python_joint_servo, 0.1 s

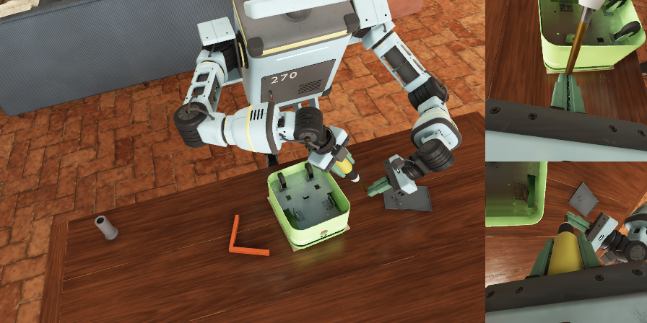R joints 115 27 -84 94 99 -68 36, 527 -6 1044, 9 49 -87, -52 77 38, 36. L joints 73 27 -45 79 94 -83 116, 543 85 904, -13 -73 -68, -98 18 0, 2. Torso joints 438. Base. Camera 1095 -323 1862, -64 5 -77, 23 97 -13
right.servo_j([2.007, 0.474, -1.463, 1.646, 1.728, -1.183, 0.632])
right.gripper.move(0.036)
left.servo_j([1.282, 0.471, -0.788, 1.382, 1.633, -1.441, 2.017])
left.gripper.move(0.002)
torso.move(0.438)
base.move(0.000, 0.000, 0.000)

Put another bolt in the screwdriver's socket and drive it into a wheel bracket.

right.servo_j([2.005, 0.472, -1.466, 1.648, 1.723, -1.179, 0.636])
right.gripper.move(0.026)
left.servo_j([1.284, 0.469, -0.785, 1.389, 1.639, -1.441, 2.023])
left.gripper.move(0.000)
